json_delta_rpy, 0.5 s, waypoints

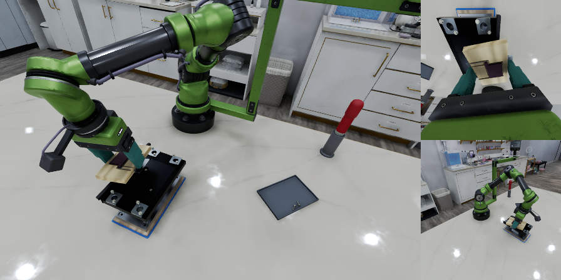R 379 6 144, -26 6 -96, 17 -98 -11, 71. Camera 607 294 500, -70 -25 -67, -38 92 6

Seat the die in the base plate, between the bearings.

{"arm": {"position": {"x": -8.3, "y": 50.1, "z": -22.3}, "rotation": {"roll": -7.0, "pitch": 4.6, "yaw": -9.2}, "grip": 0.65}}
